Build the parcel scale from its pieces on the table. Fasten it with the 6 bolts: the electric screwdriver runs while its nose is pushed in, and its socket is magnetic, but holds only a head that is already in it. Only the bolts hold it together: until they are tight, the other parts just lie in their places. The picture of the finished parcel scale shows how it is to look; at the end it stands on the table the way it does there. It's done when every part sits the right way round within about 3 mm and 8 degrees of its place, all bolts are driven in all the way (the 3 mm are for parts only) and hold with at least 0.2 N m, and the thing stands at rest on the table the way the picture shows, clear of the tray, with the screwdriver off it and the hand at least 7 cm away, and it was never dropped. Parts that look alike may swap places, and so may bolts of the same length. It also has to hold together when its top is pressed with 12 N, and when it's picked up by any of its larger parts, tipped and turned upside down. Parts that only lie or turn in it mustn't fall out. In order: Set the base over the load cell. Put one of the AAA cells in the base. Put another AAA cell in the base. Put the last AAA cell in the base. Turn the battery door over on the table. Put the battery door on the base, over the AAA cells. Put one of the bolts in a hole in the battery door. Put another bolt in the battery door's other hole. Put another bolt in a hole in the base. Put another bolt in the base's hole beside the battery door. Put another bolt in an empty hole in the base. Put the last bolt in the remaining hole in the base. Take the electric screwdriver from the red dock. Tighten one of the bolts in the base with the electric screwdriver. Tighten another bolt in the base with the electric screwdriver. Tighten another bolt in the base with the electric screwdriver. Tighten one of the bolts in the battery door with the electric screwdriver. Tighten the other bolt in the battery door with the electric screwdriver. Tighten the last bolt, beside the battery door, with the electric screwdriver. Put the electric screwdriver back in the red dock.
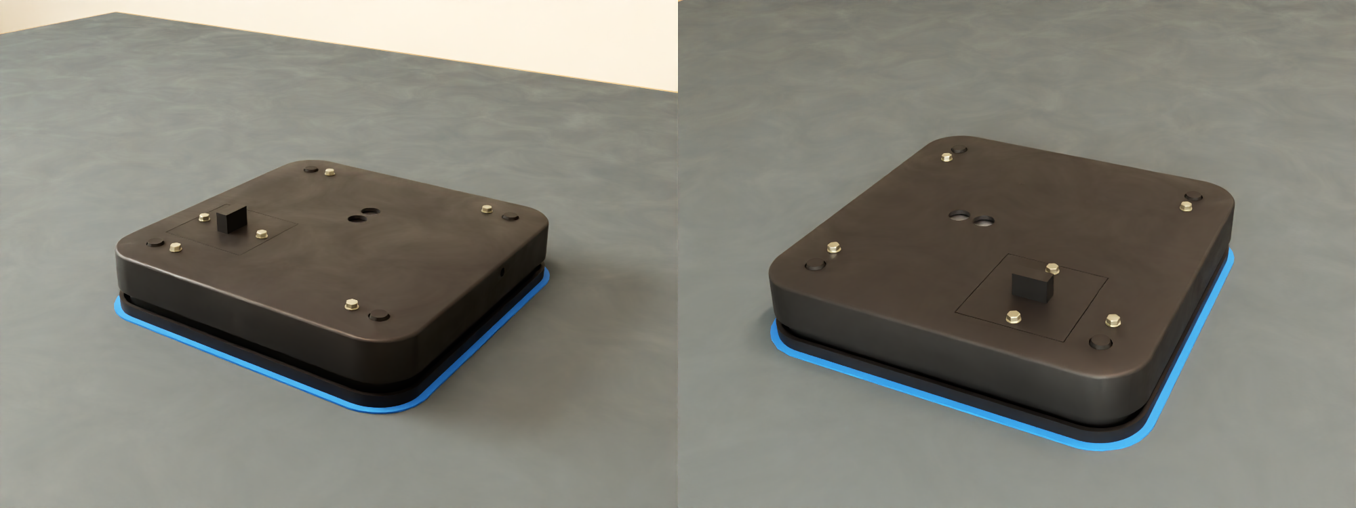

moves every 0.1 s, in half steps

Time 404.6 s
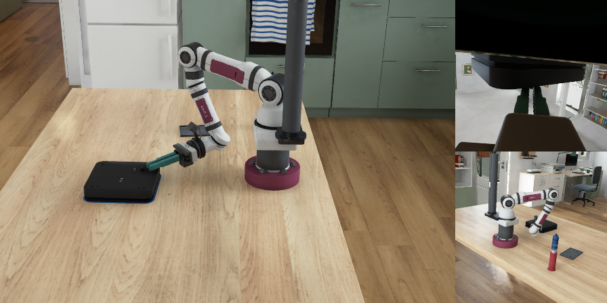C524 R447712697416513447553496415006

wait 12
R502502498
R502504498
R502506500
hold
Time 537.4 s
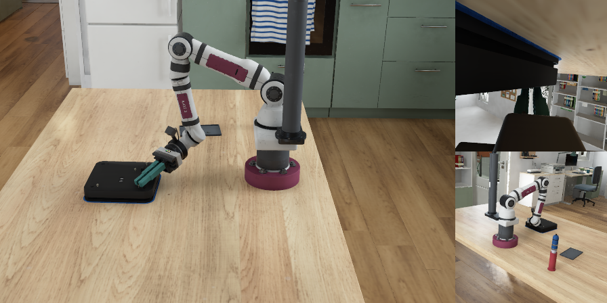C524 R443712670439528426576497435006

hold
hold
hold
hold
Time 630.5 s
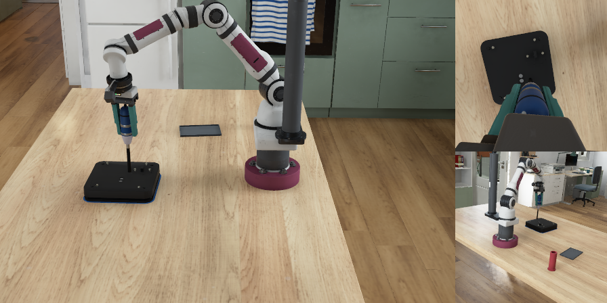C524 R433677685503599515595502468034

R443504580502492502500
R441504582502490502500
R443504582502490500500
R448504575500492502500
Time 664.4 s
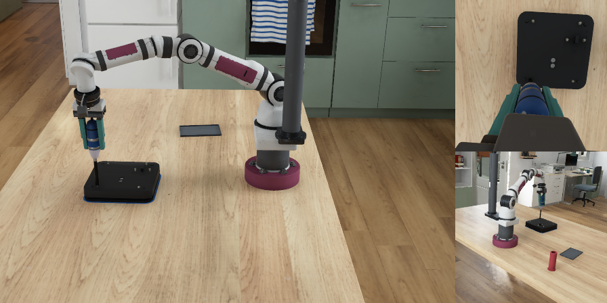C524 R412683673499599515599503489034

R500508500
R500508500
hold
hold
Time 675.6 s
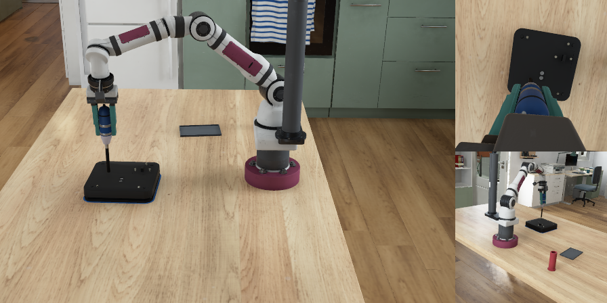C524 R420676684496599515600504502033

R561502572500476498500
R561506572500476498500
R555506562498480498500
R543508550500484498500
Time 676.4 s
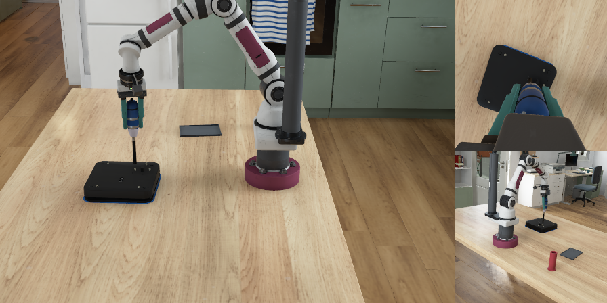C524 R435679701494599513598503521034

hold
R500498500
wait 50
R500502498
R499506496
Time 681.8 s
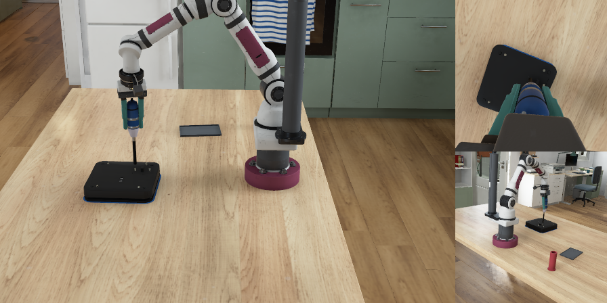C524 R435679701494599513598503521034

R500512492
R502512492
R501510494
R500508498
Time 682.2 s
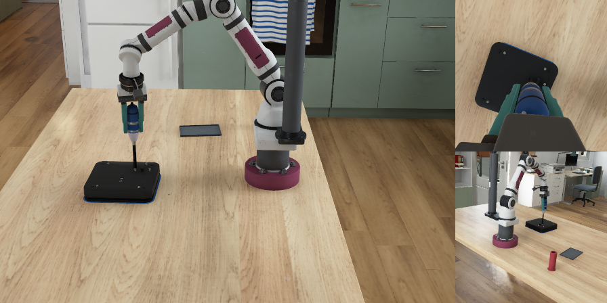C524 R435682700494599513598503521034

R500506500
R500506500
R500510500
R500510500
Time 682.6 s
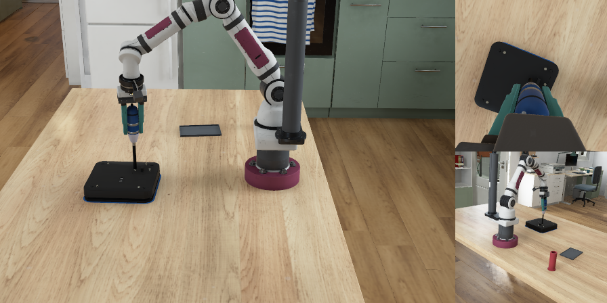C524 R435682700494599513598503521034

R500510500
R502510500
R500510500
hold
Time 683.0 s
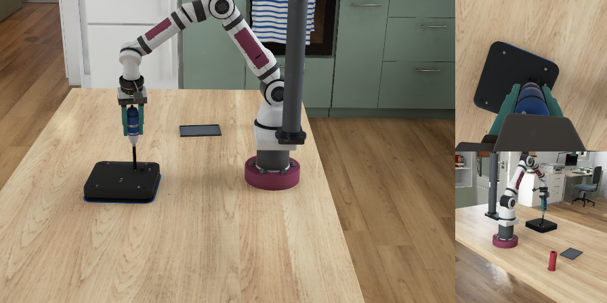C524 R435683700494599513598503522034

hold
R502508500
hold
hold
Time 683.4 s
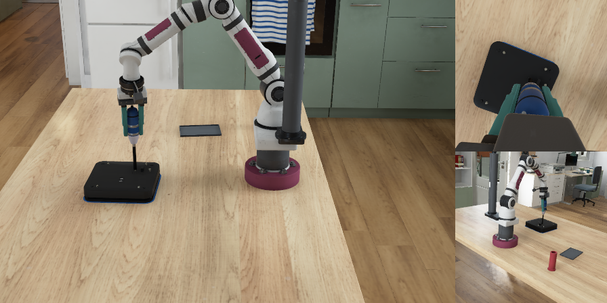C524 R435684700493599513598504522034

hold
hold
R500508500
hold
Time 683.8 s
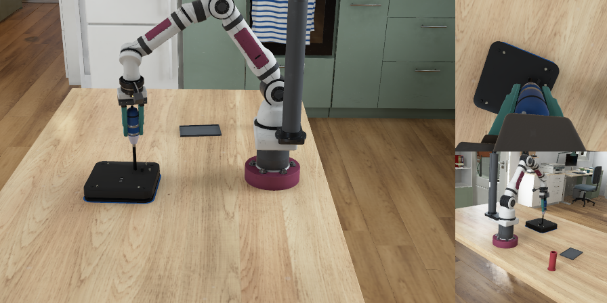C524 R435684700493599513598504522034

hold
hold
hold
hold
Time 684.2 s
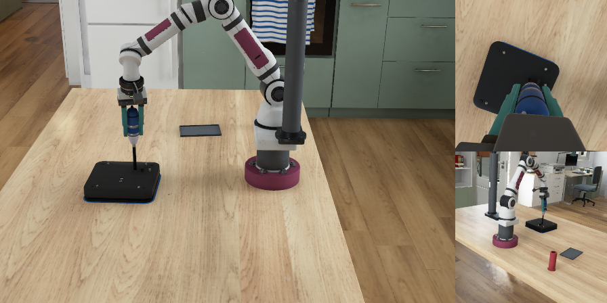C524 R435684700494599514598503522034

hold
R500508500
hold
hold
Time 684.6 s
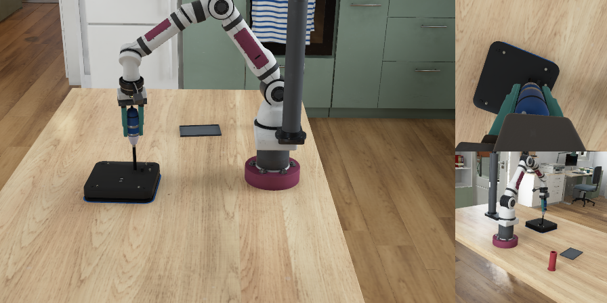C524 R435684700494599514598503522034

hold
hold
hold
hold
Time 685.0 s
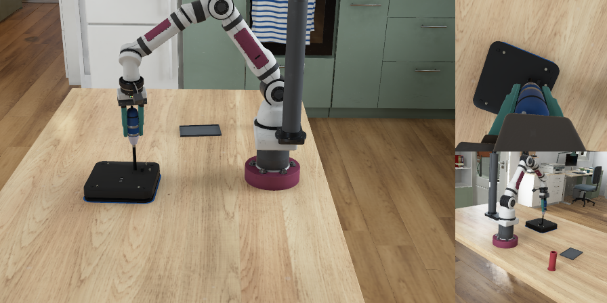C524 R435684700494599514598503522034

hold
R500508500
hold
hold
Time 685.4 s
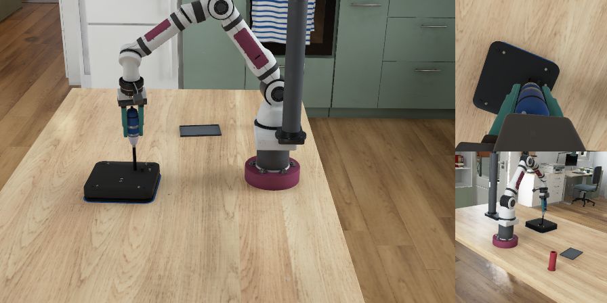C524 R435684700494599514598503522034

hold
hold
hold
hold
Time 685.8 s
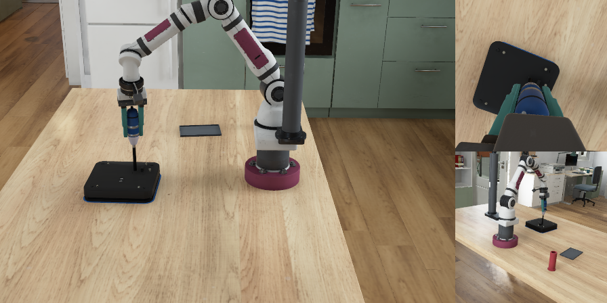C524 R435684700494599514598503522034

hold
hold
R500508500
hold
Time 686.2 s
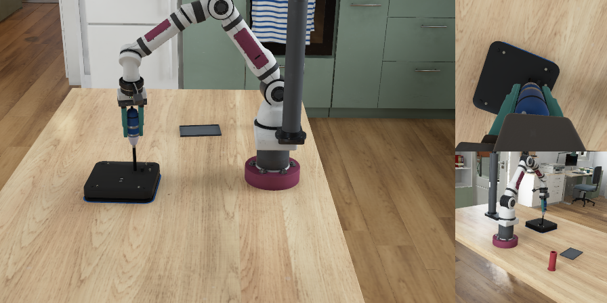C524 R435684700494599514598503521034

hold
hold
hold
hold
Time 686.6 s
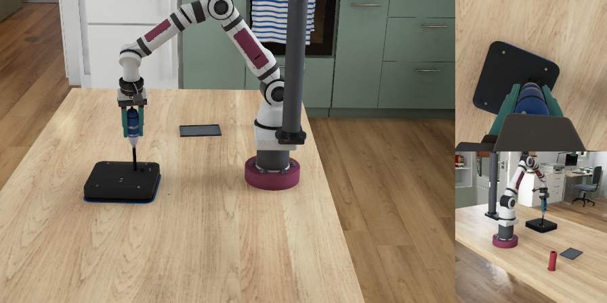C524 R435684700494599514598503522034

hold
hold
hold
hold
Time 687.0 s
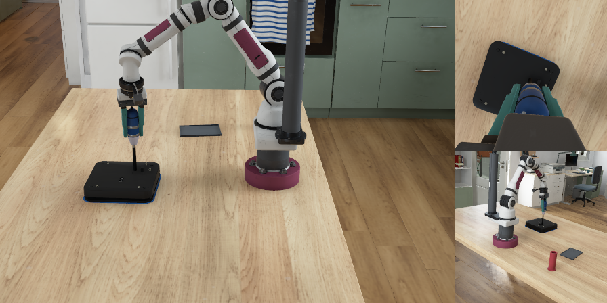C524 R435684700494599514598503522034

hold
hold
hold
hold
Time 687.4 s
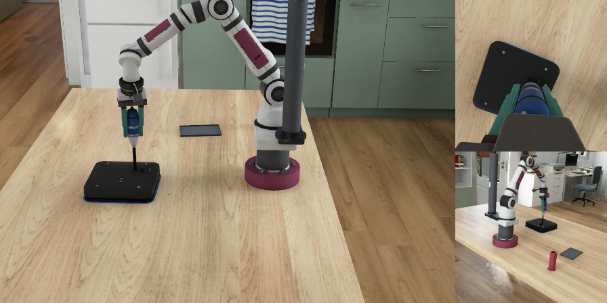C524 R435684700494599514598503522034

hold
hold
hold
hold
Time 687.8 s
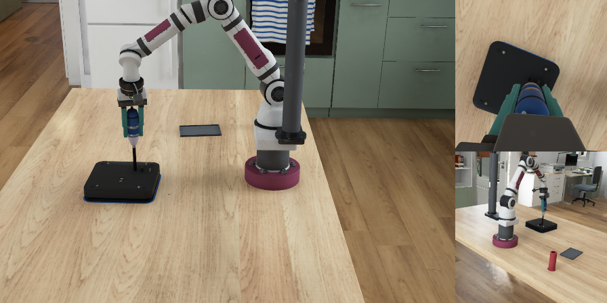C524 R435684700494599514598503522034

hold
hold
hold
hold
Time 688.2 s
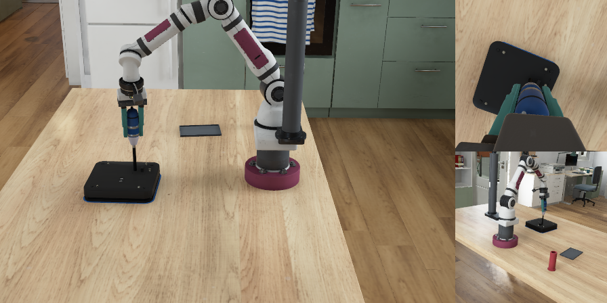C524 R435684700494599514598503522034

hold
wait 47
R500504500
R500502500
R500498500
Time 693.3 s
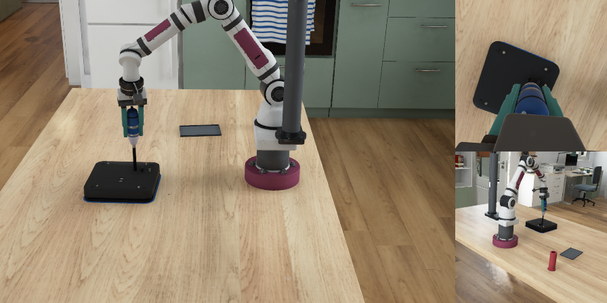C524 R435684700494599514598503521034

R500492500
R500484500
R502476500
R512470502
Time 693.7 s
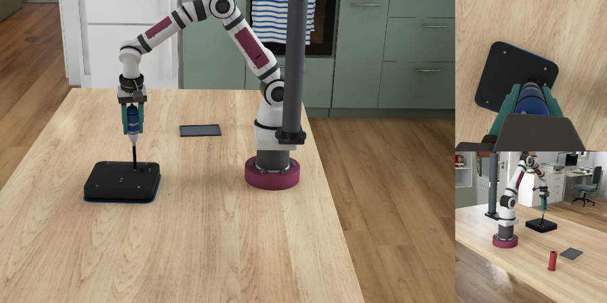C524 R435681700494599513598504521034

R524476505
R538486504
R544494505
R540500504500498498500
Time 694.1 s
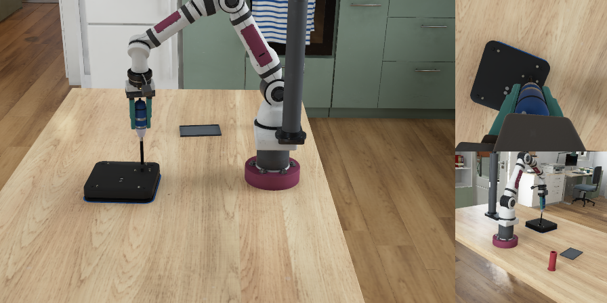C524 R442678701493599513598504522034

R530502504
R516502503
hold
hold
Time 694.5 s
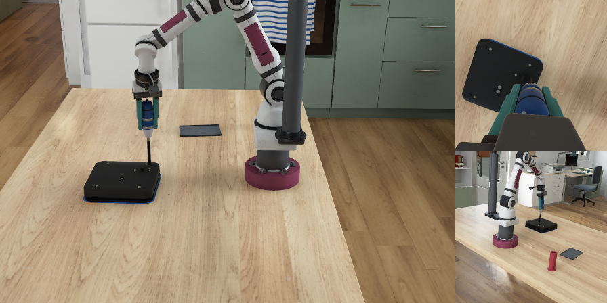C524 R446679701494599513597503522034

hold
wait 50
R500500498
R501504496
R502508492
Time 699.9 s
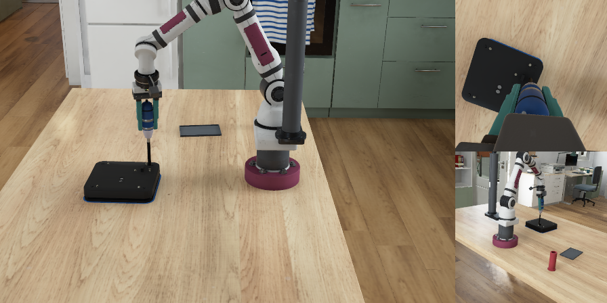C524 R446680701494599513597503522034

R502510492
R502510492
R501510494
R501508496
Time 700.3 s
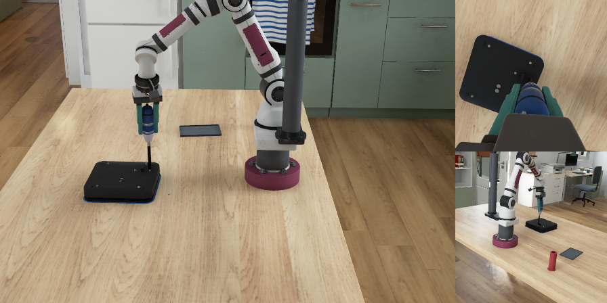C524 R446682699494599513597503522034

R500506498
R500508500
R500508500
R500510500
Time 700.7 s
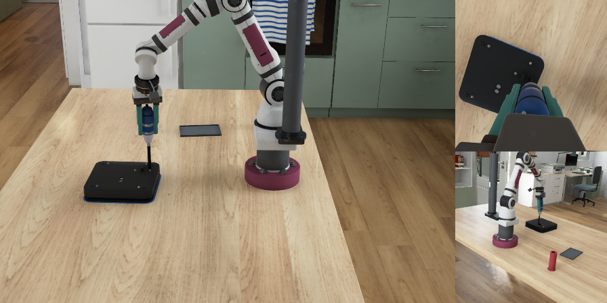C524 R446683699494599514597503522033

R500512498
R500510500
R500508500
R500508500
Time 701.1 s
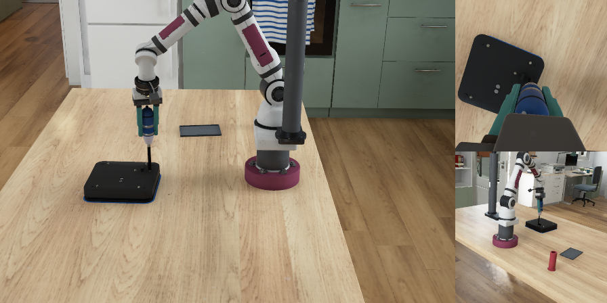C524 R446683699494599513597503522034

hold
hold
hold
hold
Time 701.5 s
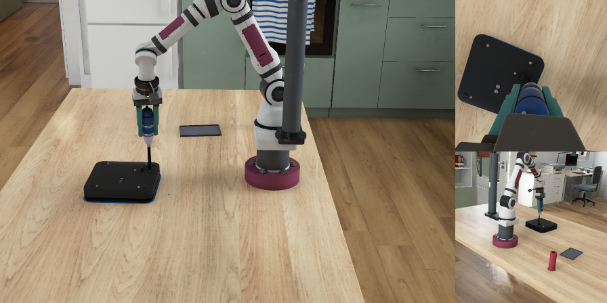C524 R446683699494599514597503522034

R502508500
hold
R500508500
hold
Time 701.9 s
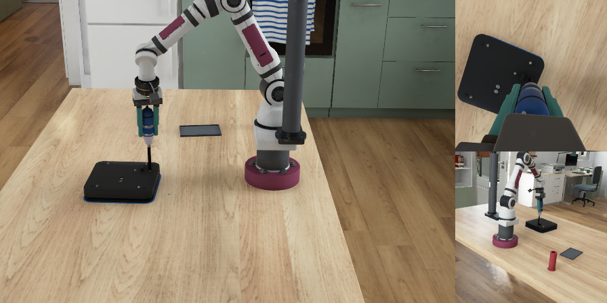C524 R446684699494599513597503522034

hold
hold
hold
R502508500
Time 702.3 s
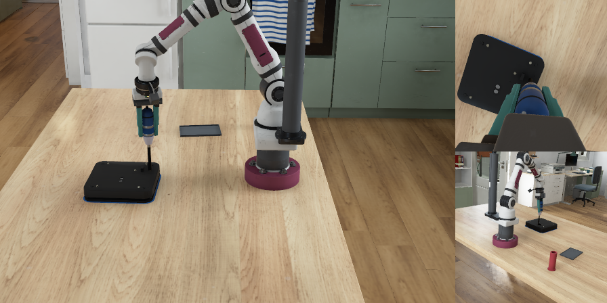C524 R446684699494599513597503522034

hold
hold
R500508500
hold
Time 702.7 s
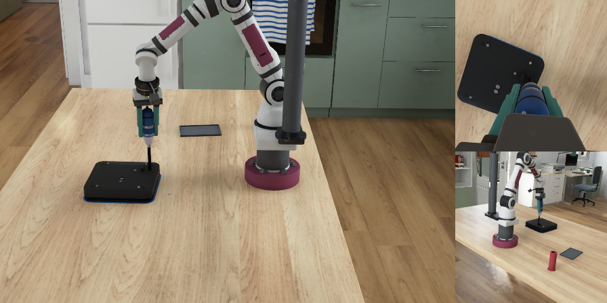C524 R446684699494599513597503522034

hold
hold
hold
hold
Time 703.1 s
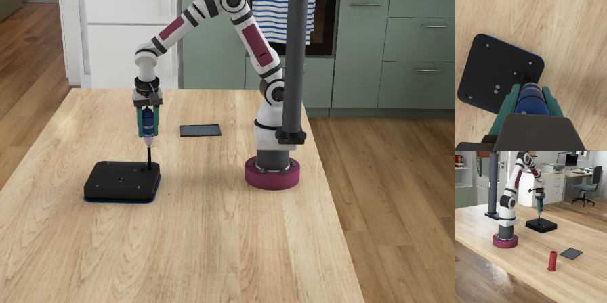C524 R446684699494599513597503522034

R500508500
hold
hold
R502508500
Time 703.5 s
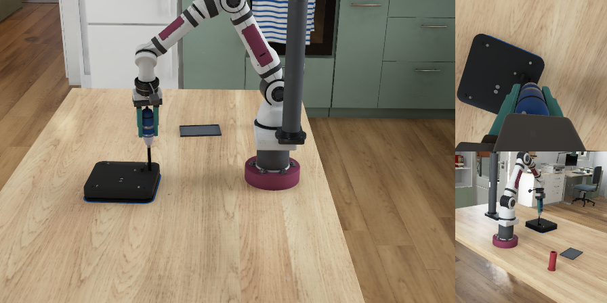C524 R446684699494599513597503522034

hold
hold
hold
R500508500
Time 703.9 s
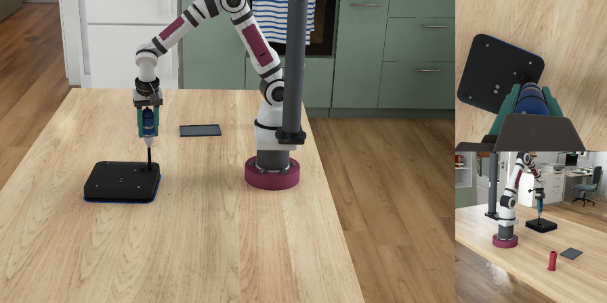C524 R446684699494599513597503522034

hold
hold
hold
R500508500
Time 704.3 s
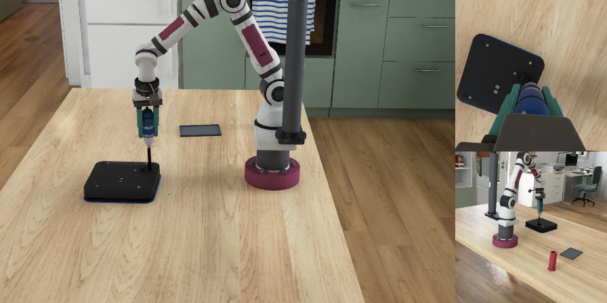C524 R446684699494599513597503522034

hold
hold
hold
hold
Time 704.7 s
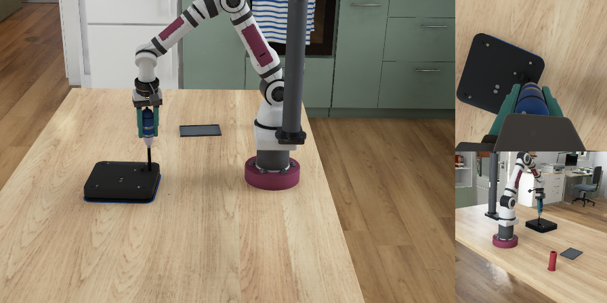C524 R446684699494599513597503523034

hold
hold
hold
hold
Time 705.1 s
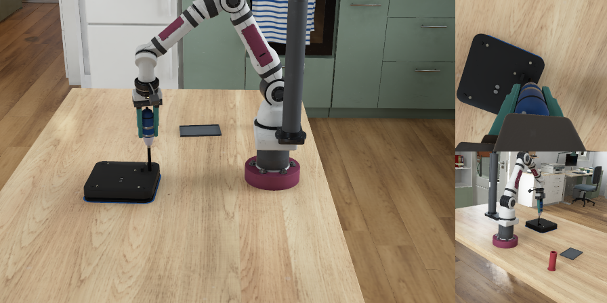C524 R446684699494599513597503522034

hold
hold
hold
hold
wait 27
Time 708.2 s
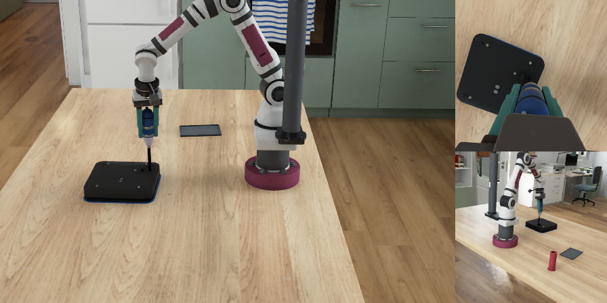C524 R446684699494599513597503522034

hold
hold
hold
hold
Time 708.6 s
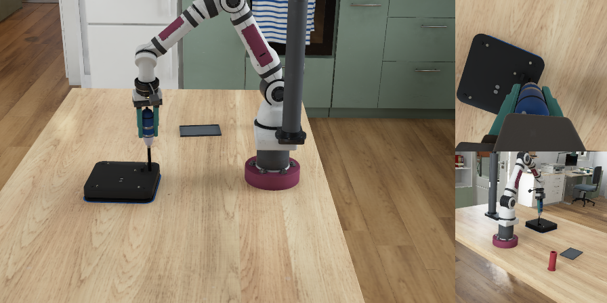C524 R446684699494599513597503522034

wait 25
R500506500
R500502500
R500498500
R502492500
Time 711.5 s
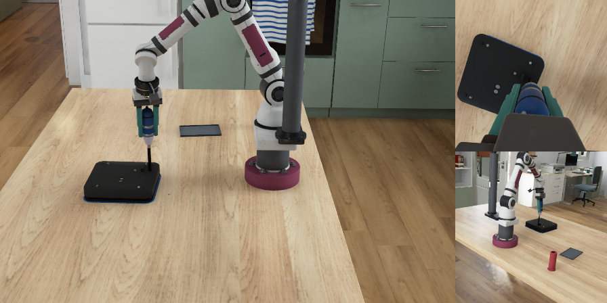C524 R446684699494599513597503522034

R502486500
R500480502
R497472505
R495474515500498500500
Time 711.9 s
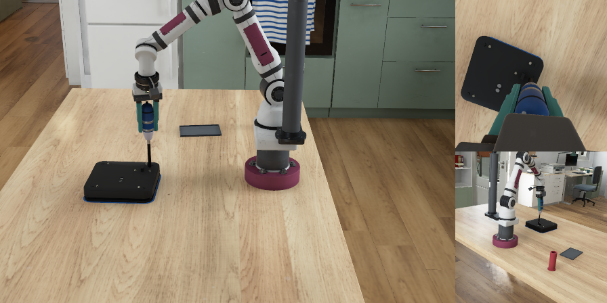C524 R446679700494599513597503522034

R490480529500496500500
R485490542500494500500
R482498547500494500500
R485502542500494500500
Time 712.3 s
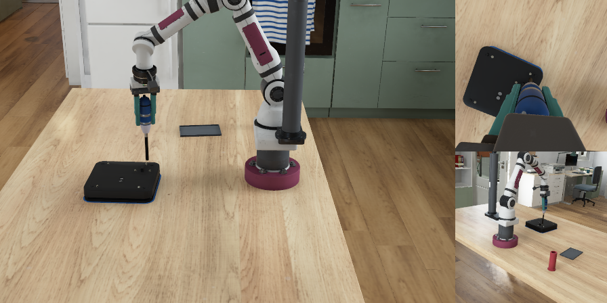C524 R443678709493599512596503526034

R488504530
R492502519502498500500
hold
hold
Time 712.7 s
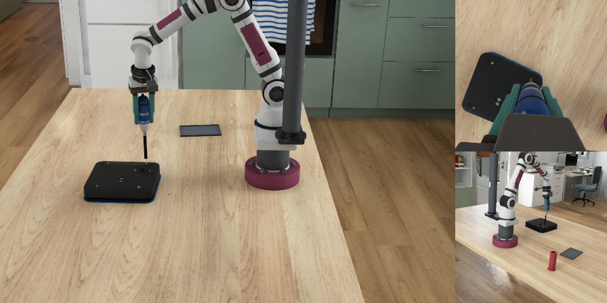C524 R441679712493599512596503528034

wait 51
R500500498
R501502496
R502508492
R502510490
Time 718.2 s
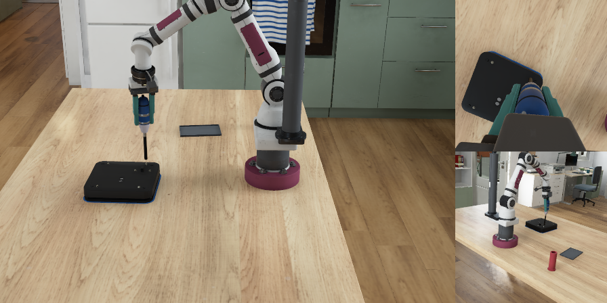C524 R441680711493599513596503528034

R502510492
R503510496
R502508498
hold
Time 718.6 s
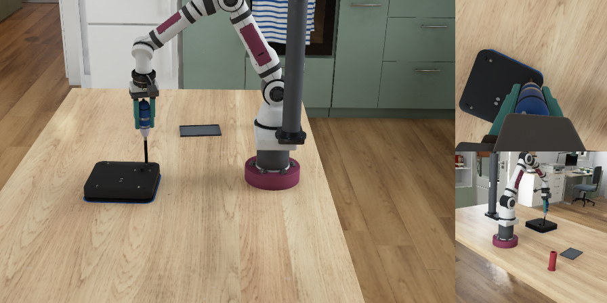C524 R442682710493599513596503528034

R502502500
hold
R502504500
hold
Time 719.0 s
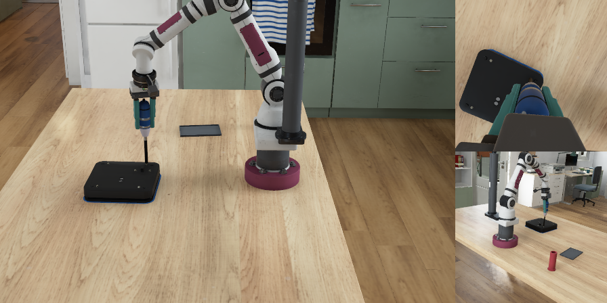C524 R442682710493599512596504528034

R500506500
R500508500
R500510500
R502510498
